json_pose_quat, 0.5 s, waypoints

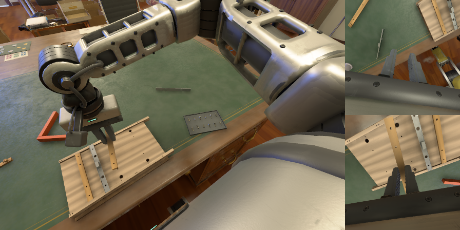R 371 -10 122, 1 1 -100, 16 99 1, 12. L 388 254 255, -1 -1 -100, -70 -71 1, 25. Base. Head -34 50. Camera 104 -43 460, 54 -36 -77, -55 -83 0
{"right": {"position": [0.371, -0.010, 0.122], "rotation": [0.003, 0.082, 0.997, 0.003], "gripper": 0.012}, "left": {"position": [0.388, 0.254, 0.255], "rotation": [0.005, 0.925, -0.381, -0.002], "gripper": 0.025}, "base": [0.000, 0.000, 0.000], "head": [-0.588, 0.872]}

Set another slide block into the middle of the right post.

{"right": {"position": [0.369, 0.010, 0.082], "rotation": [0.002, -0.011, 1.000, 0.001], "gripper": 0.000}}
